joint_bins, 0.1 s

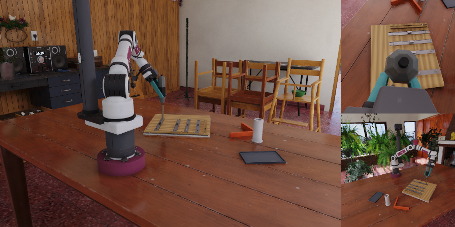R joints -38 55 58 -62 96 88, 467 199 153, 19 -52 -83, -94 -34 0, 34. Camera -596 -710 457, 75 60 -28, 63 -78 -1

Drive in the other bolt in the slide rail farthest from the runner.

128 121 137 129 125 130 64
